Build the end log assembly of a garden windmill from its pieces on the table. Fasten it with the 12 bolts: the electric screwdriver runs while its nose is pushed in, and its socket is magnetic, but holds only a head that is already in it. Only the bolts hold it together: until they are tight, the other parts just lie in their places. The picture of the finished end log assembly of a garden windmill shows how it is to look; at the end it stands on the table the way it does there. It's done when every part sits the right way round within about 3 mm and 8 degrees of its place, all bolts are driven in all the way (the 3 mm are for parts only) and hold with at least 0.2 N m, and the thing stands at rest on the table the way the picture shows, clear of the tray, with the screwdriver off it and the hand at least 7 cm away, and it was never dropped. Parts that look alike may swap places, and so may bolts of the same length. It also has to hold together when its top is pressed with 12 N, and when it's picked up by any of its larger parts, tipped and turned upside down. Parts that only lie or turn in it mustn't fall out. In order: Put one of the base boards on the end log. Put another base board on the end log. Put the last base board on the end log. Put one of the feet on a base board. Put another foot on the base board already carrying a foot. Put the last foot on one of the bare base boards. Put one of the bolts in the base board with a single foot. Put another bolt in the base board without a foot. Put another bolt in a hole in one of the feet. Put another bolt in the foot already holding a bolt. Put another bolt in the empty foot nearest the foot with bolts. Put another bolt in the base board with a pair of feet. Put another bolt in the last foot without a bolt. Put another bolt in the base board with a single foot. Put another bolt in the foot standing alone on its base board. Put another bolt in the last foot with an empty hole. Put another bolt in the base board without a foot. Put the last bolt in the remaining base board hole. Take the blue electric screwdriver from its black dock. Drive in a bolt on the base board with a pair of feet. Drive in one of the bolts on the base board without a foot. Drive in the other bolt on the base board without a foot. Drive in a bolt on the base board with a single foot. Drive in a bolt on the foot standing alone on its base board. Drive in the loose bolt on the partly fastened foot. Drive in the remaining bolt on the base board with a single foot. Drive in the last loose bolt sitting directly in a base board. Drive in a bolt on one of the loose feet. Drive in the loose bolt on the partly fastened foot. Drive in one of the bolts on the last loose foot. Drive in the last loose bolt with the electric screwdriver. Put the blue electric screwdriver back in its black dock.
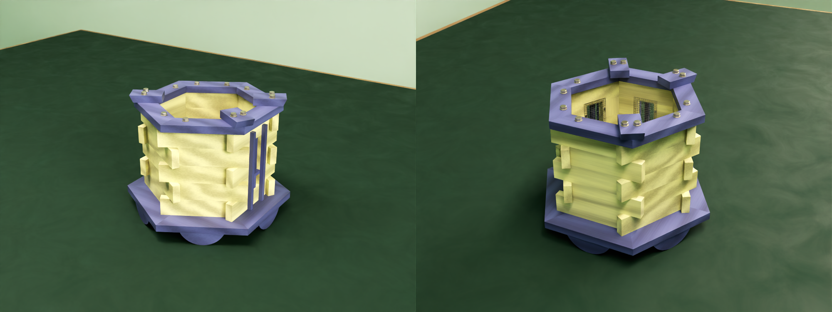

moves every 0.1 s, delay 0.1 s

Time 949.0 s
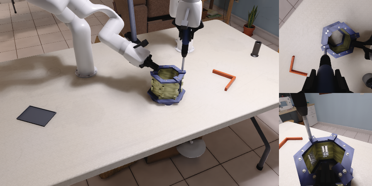C538 R518668508584535458452511413000e396574527 L549626503500600501405500531034e569565607

hold
hold
hold
hold
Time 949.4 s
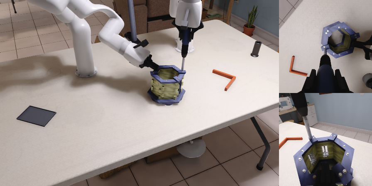C538 R518668508584535458452511413000e396574527 L549626503500600501405500531034e569565607

hold
hold
L501506500
hold
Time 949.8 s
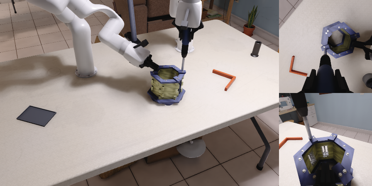C538 R518668508584535458452511413000e396574527 L549626503500600501405500531034e569565607

L501506500
L500506500
hold
L500506500
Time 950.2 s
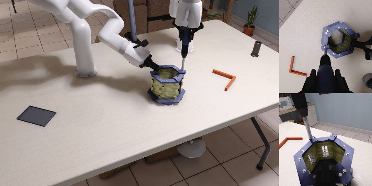C538 R518668508584535458452511413000e396574527 L549626503500600501405499531034e569565607

L500506500
hold
L500507500
hold
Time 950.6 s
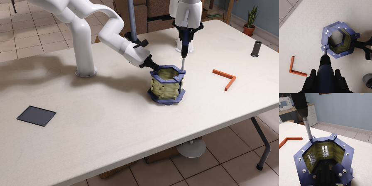C538 R518668508584535458452511413000e396574527 L549627503500600501405500531034e569565607

hold
hold
hold
hold
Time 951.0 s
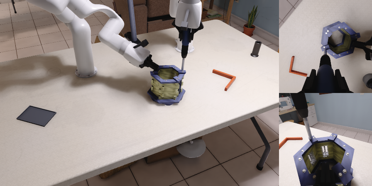C538 R518668508584535458452511413000e396574527 L549627503500600501405500531034e569565607

L501506500
L500507500
hold
hold
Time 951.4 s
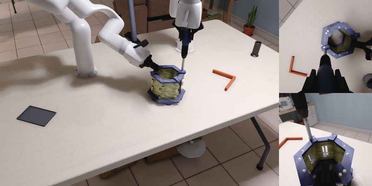C538 R518668508584535458452511413000e396574527 L549627503500600501405500531034e569565607

hold
hold
hold
hold
